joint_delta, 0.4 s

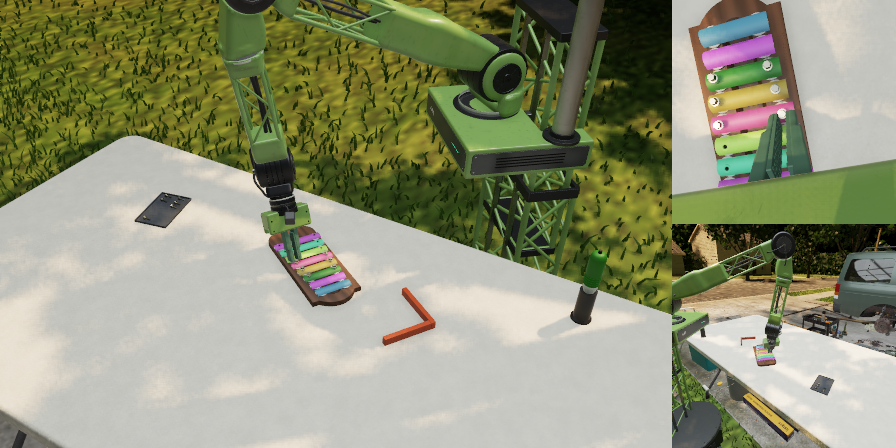R joints -12 61 130 -73 -27 -28, 598 224 24, -13 42 -90, 94 34 2, 8. Torso joints 791. Base. Camera 732 1566 1123, -14 -80 -59, -99 17 1

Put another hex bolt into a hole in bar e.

R500502500503500497515
